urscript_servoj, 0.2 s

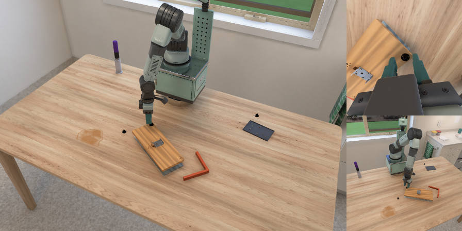R joints -21 43 -21 130 59 17 9, 358 -16 98, 1 0 -100, -89 -46 -1, 37. Camera 1368 608 1160, -68 -32 -66, -44 90 1
servoj([-0.3591, 0.7468, -0.3726, 2.2664, 1.0288, 0.2964, 0.1629])
rq_move(154)

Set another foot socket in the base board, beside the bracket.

servoj([-0.3736, 0.7399, -0.5114, 2.2098, 0.9371, 0.4158, 0.2406])
rq_move(118)
